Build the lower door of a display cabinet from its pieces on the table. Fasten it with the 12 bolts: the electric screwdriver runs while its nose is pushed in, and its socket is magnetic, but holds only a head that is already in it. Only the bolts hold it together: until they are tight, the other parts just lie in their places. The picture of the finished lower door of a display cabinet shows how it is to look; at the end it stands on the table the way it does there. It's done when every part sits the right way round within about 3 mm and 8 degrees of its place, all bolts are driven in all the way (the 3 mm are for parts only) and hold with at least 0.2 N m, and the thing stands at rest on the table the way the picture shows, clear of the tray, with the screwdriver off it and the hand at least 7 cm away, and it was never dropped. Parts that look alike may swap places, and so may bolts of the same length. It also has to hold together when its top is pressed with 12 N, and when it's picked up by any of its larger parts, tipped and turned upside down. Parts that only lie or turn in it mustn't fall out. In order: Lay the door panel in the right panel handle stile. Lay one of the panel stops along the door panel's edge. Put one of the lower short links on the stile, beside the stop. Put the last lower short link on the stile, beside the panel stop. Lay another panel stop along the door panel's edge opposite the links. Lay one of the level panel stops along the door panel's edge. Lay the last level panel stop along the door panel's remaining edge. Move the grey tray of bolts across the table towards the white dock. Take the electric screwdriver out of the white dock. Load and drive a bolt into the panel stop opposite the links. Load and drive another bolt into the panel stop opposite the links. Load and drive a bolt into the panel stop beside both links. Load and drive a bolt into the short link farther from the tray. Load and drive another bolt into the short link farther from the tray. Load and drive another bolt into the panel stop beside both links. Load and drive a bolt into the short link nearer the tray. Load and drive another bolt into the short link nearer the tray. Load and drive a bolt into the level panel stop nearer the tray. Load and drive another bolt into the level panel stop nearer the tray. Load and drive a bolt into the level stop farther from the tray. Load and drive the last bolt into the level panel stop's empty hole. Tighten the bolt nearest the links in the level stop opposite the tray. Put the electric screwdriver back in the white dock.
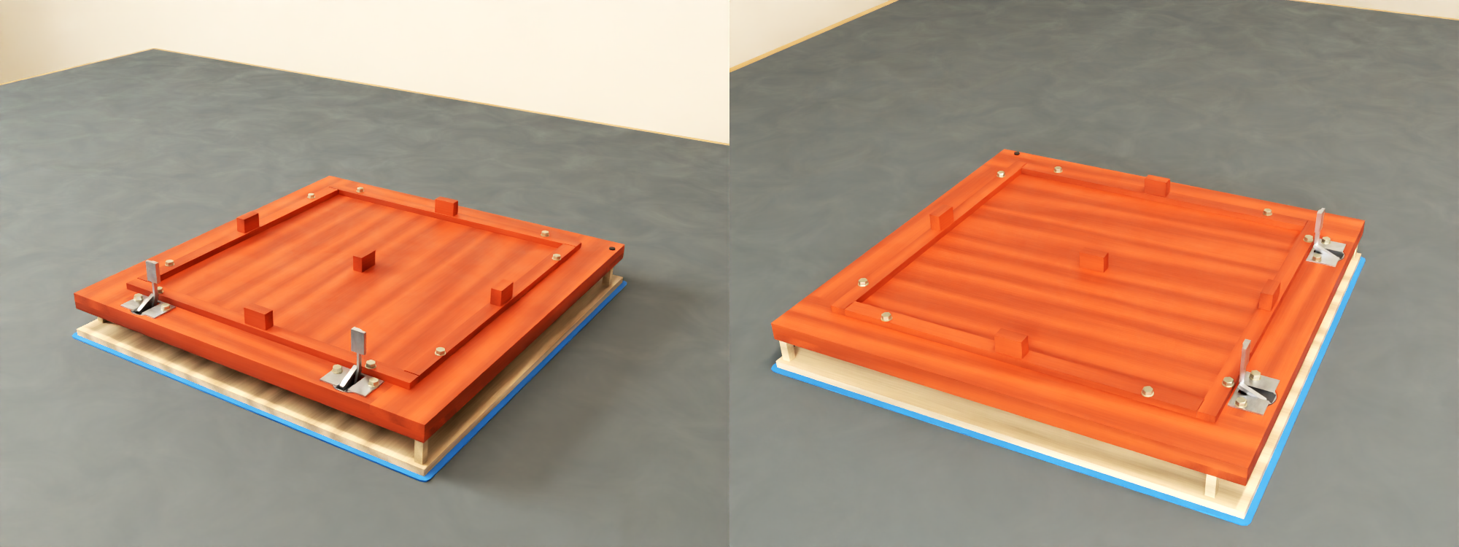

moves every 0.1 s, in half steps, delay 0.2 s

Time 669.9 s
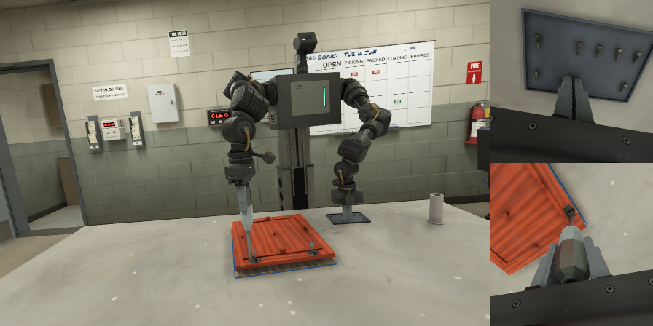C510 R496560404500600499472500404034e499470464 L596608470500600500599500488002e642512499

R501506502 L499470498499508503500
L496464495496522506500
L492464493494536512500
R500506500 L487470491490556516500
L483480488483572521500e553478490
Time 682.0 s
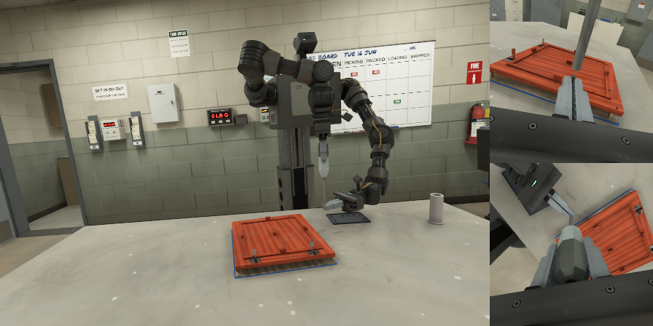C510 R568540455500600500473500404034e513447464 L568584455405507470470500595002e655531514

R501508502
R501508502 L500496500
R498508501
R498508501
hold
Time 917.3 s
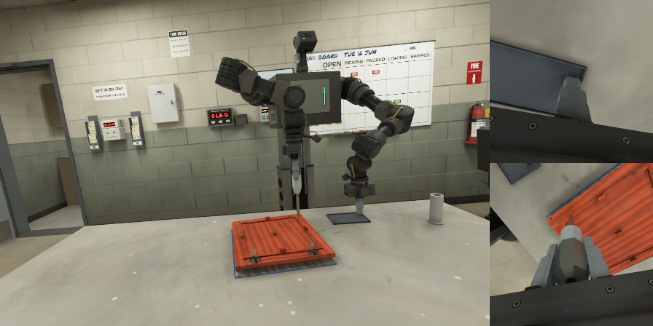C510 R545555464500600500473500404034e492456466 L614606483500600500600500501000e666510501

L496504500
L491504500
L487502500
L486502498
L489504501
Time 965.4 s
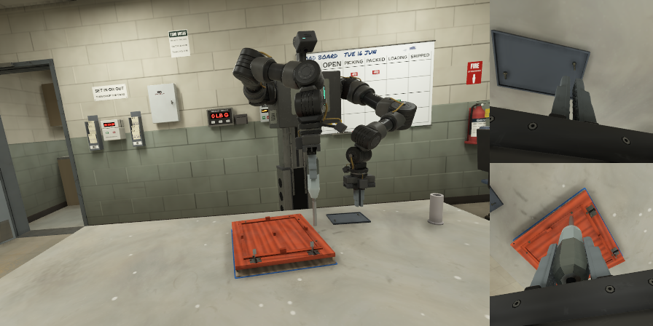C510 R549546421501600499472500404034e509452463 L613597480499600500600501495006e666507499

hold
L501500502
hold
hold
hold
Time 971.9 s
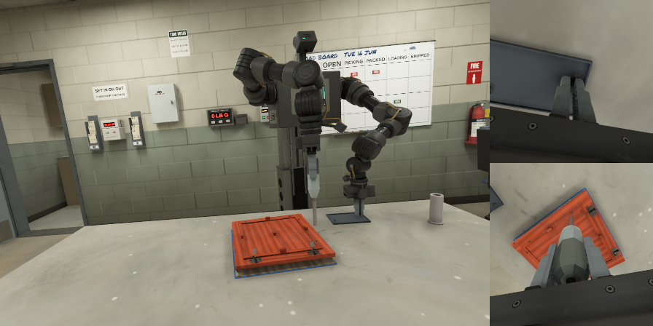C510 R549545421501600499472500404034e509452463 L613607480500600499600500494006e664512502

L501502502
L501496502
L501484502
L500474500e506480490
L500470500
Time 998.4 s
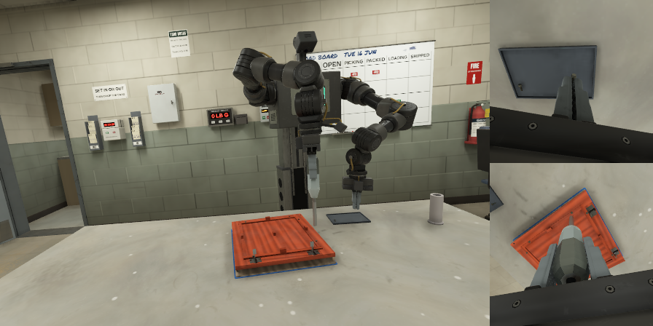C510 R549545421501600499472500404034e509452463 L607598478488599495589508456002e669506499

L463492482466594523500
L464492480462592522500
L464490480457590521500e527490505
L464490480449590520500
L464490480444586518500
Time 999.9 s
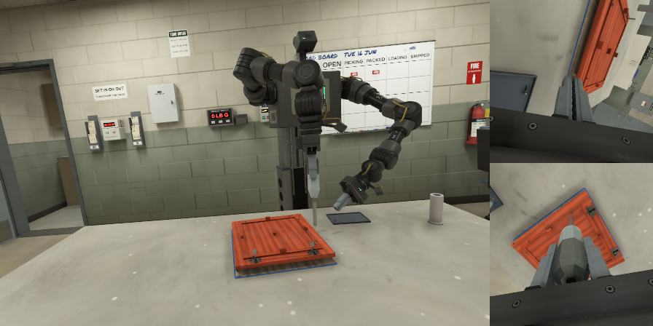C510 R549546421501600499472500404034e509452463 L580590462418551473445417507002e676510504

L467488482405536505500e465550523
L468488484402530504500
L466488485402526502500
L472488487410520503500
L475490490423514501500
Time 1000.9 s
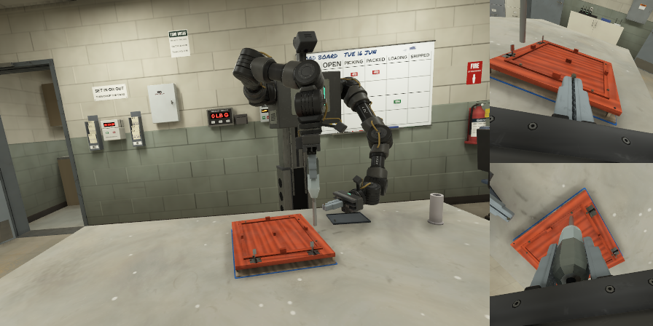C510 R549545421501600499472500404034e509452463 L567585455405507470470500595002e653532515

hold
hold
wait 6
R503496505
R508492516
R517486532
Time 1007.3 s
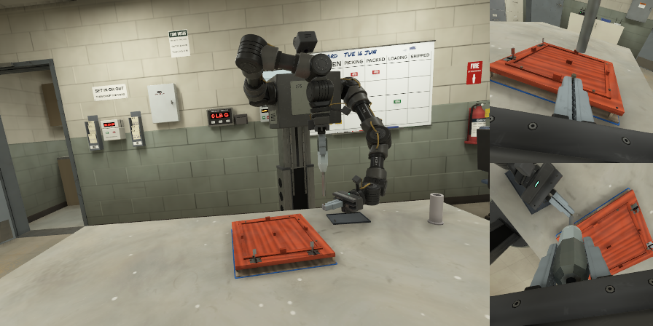C510 R568534455501600499472499404034e512441465 L567585455405507470470500595002e653532515

R500524500
R501514502 L501498502
R501508502
R501506502
R501508502 L498494501
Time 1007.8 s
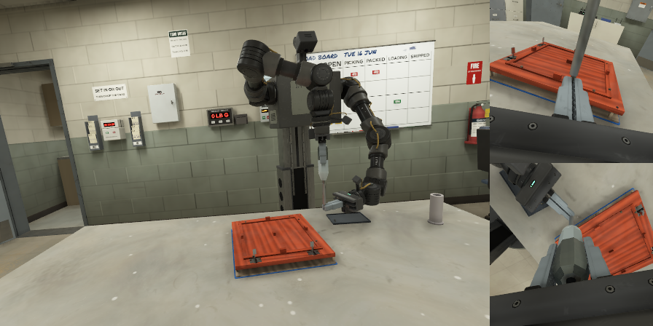C510 R568542455501600499473500404034e513446464 L567585455405507470470500595002e653532515

R498508501
R498510501
R498510501
hold
R503504501
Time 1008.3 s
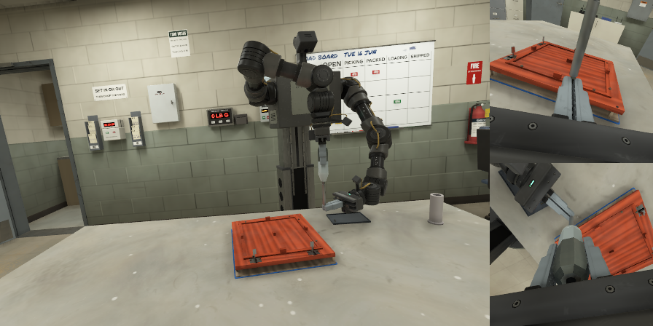C510 R568543455500600499472499404034e513447463 L567585455405508470470500595002e653531515

R500500500
R500498500
R498496501
hold
hold
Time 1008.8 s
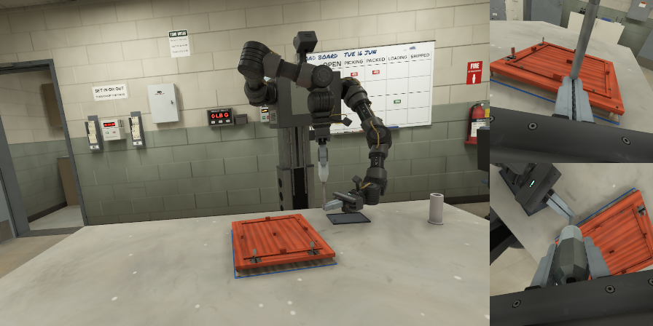C510 R568543455501600500473500404034e513447464 L567585455405508470470500595002e653531515

R501500502
hold
hold
hold
hold
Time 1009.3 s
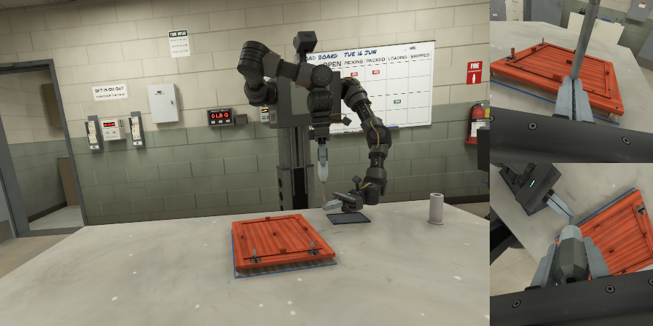C510 R568542455501600499473500404034e513447464 L567585455405507470470500595002e653532515

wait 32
L500500500498500501514
L500500500498500501507
L501498502500500500500
R500498500
hold
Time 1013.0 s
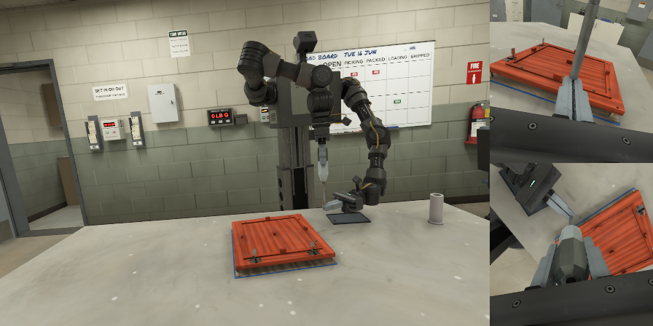C510 R568543455501600499472500404034e513447464 L567585455405507470470501595002e653532515

hold
L503500501
R500494500 L508498503
R496490500 L514498507503500501500
R489486496 L521500508507500501500
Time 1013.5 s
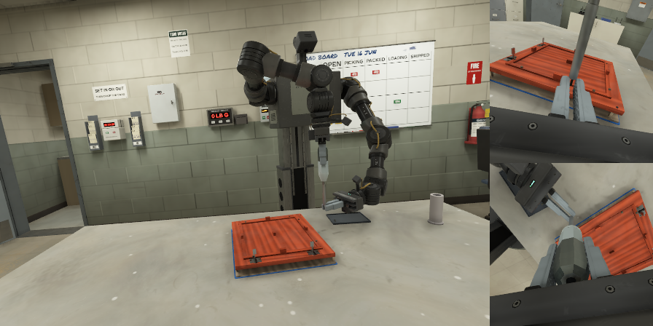C510 R568542455501600499473500404034e513447464 L568585455405507470470500595007e653532515

R480484492 L527502510517498499500
R459486479 L526502512532494498500
R439492469 L523502511550492498500e567466484
R419500461 L514504511570488498500
R408504455e432498515 L509504509585482497500
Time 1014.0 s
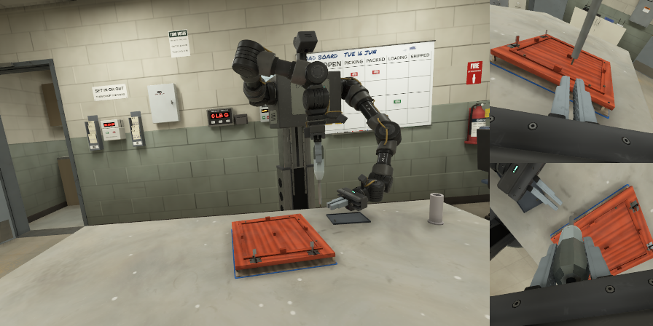C510 R562540452501600499473499404034e508445464 L573585457406513469467484593007e662528513

R404506451 L507506510593476496500
R403504449 L507508510594470498500
R404504451 L505508511593466496500
R404502451e449502520 L506508513590460495500
R404504452 L507504510588456494500
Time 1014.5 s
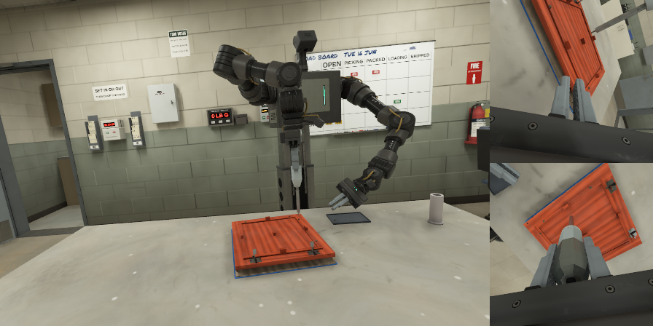C510 R535542438501600500473500404034e488447469 L576587460414541470450423539007e675517508

R404504452 L508506512588450494500
R406506452 L508504512585444493500e496484486
R406506452e472522511 L508506512582440490500
R407506453 L508506512577434490500
R413506457 L508506512573430490500
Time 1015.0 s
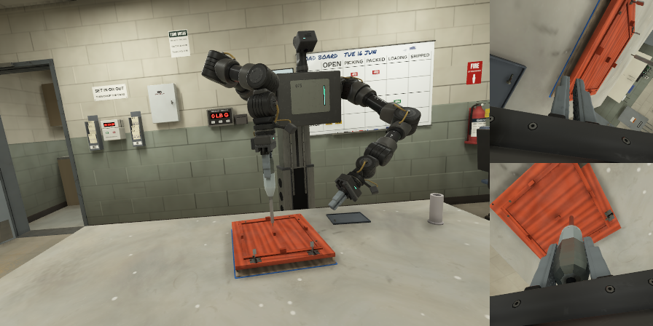C510 R511544426501600500473500404034e479450473 L577589463430567476449429452007e676513505

R419510459 L509506514570426489500
R433516465e500528496 L509506514565424487500e458496487
R454526478 L509504514559422485500
R472532487 L509504509556418482500
R489530496 L508506512551414482500
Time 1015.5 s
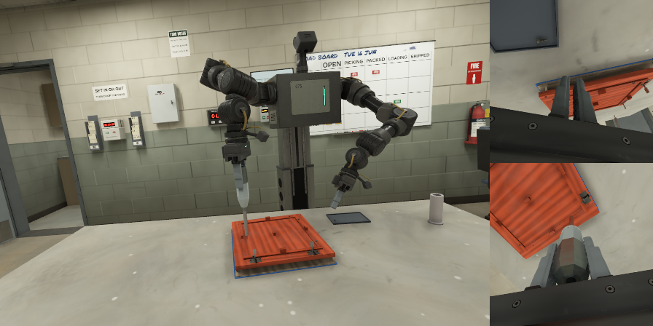C510 R492548416501600500472500404034e478456472 L580590466452586482496478403007e668513503

R498524501 L508504512546410480500
R504516503 L509502514541410478500e428490488
R503508501 L509502514535410477500
L509504514529408477500e423480488
L509508514525412477500e424468485
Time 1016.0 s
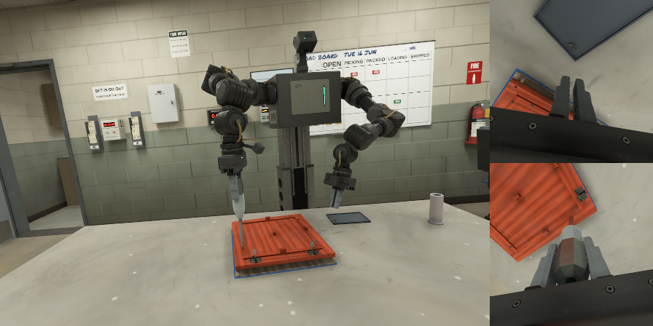C510 R490555415501600500472500404034e479460472 L582591468478597491568508427007e651513500

L509514509518424478500e429466485
L506520508513440481500
L503524507507458488500
R503496501 L503526505505476491500
L504522503503490496500
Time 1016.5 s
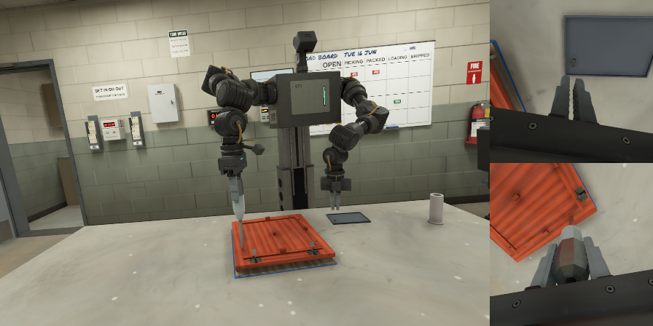C510 R490555415501600500472500404034e479461472 L584594470498600499597502478007e637508498

L501516502
hold
hold
hold
hold
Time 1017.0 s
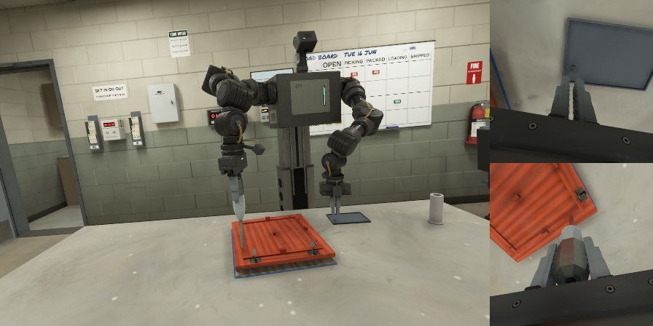C510 R490555415501600500472500404034e479461471 L584599471500600500599500485007e632510500

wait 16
R499498503
hold
R499500503
R501500502
R500500500
R502500499
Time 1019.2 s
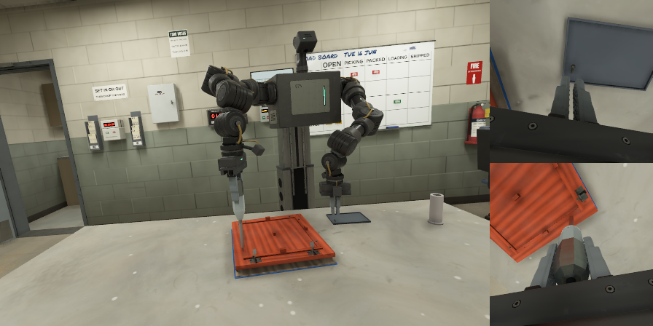C510 R490556416501600500472500404034e479461472 L584599471500600500599500485007e632510500

R500502500
R501504502
R500498500
R500496500
hold
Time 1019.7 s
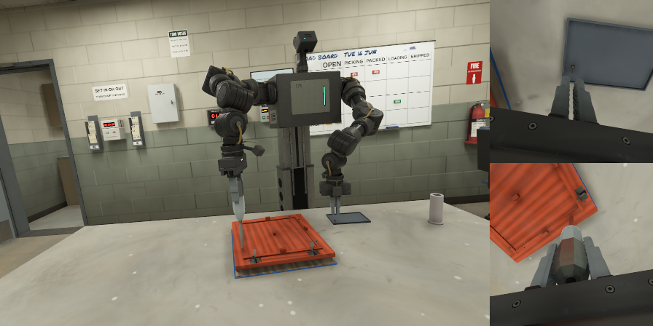C510 R490556416501600499472500404034e479461471 L584599471500600500599500485007e632510500

hold
hold
hold
hold
hold
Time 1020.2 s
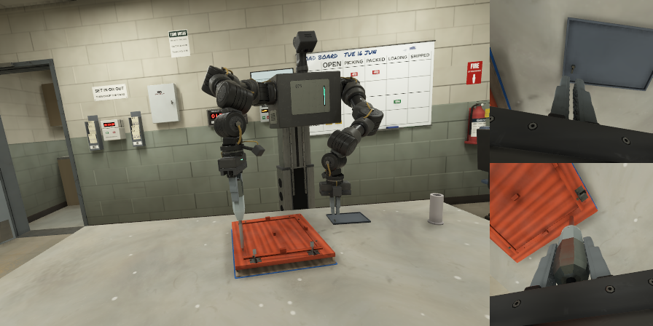C510 R490556415501600500472500404034e479461471 L584599471500600500599500485007e632510500

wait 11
R501498502
hold
R501500502
hold
hold
hold
hold
hold
hold
hold
hold
hold
hold
R501496502
R503494501
R502492499
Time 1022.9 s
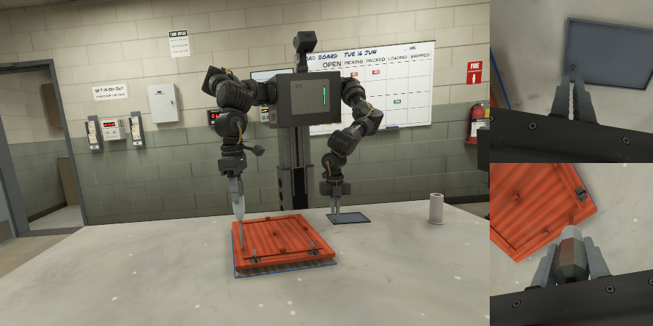C510 R490556415501600499472500404034e479461472 L584599471500600500599500485007e632510500

hold
hold
R501496502
hold
hold
hold
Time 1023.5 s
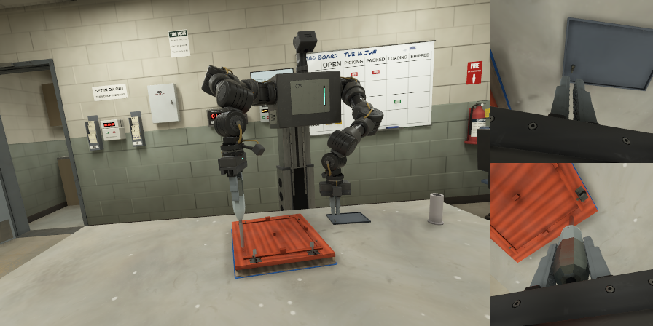C510 R490555415501600500472500404034e479461472 L584599471500600500599500485007e632510500

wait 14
R501498502
R501500502
R501502502
hold
R500500500
R501502502
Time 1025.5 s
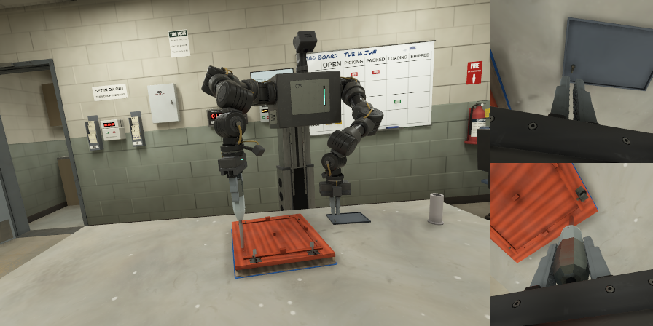C510 R490556416501600500472500404034e479461472 L584599471500600500599500485007e632510500

R501502502
R500500500
R500500500
R500500500
R501500502
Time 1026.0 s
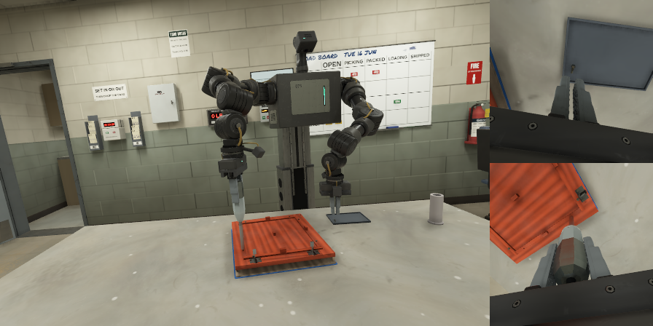C510 R490557415501600500472500404034e479462471 L584599471500600500599500485007e632510500

R501496502
hold
hold
hold
hold
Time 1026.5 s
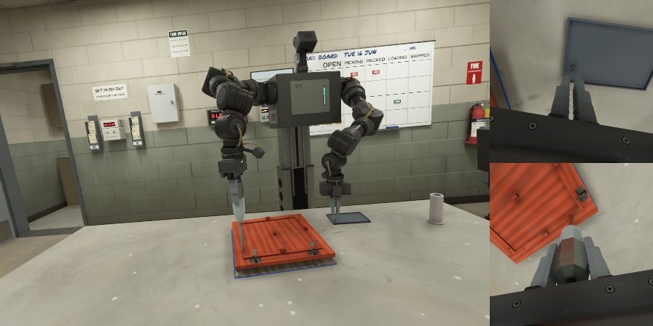C510 R490557416501600500472500404034e479462471 L584599471500600500599500485007e632510500

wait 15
R500494500
R500492500
hold
R503496501
hold
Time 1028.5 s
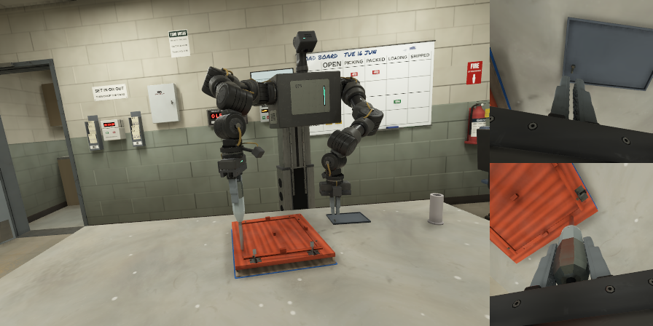C510 R490557415501600500472500404034e479462471 L584599471500600500599500485007e632510500

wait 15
R501496502
hold
hold
R501498502
hold
R503500501
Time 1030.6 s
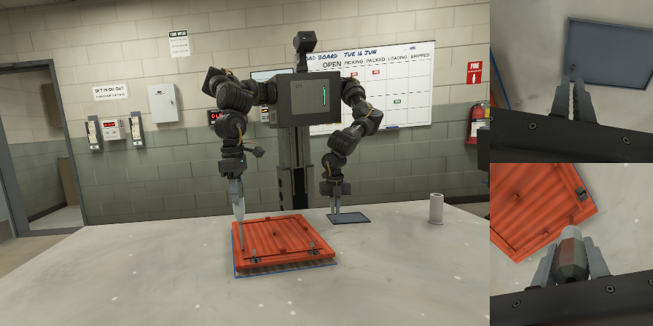C510 R490557415501600500472500404034e479462471 L584599471500600500599500485007e632510500

R502502499
R501502502
R501500502
R501496502
R500496500
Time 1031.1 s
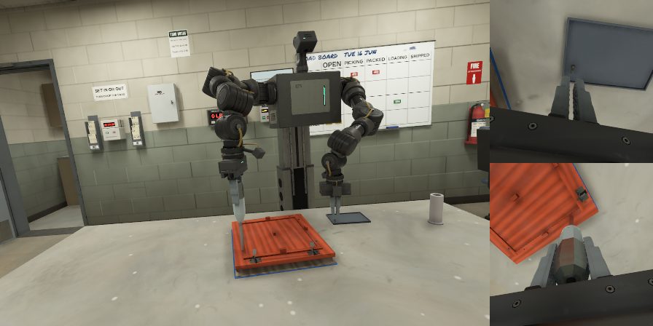C510 R490558416501600499472500404034e479462471 L584599471500600500599500485007e632510500

hold
hold
hold
hold
hold
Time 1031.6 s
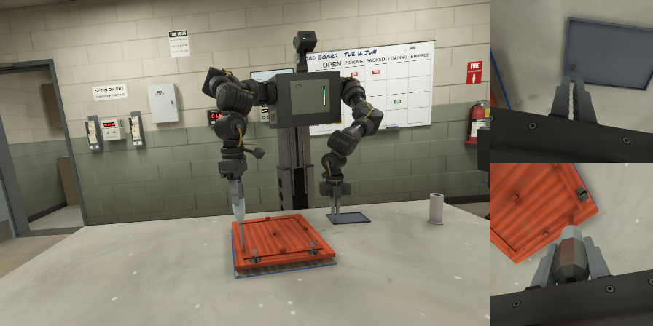C510 R490558416501600500472500404034e479462471 L584599471500600500599500485007e632510500

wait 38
L501502502500500500503
R500500500 L501512506500500500503
R500502500 L498522510500500500497
R501504502 L497528512500500500497
R501506502 L499528512500500500497
R500508500 L499524507
